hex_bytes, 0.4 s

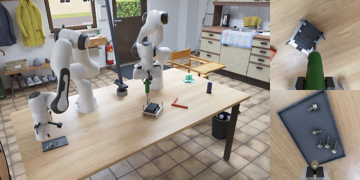R -565 779 1078, 5 100 1, 7 1 -100, 4. L 69 588 1425, 0 100 -2, -99 0 -16, 30. Camera 845, -1 41 91, 100 3 0

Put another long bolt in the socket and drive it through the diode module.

BD589560686F947725F2096489947B800800800FF5
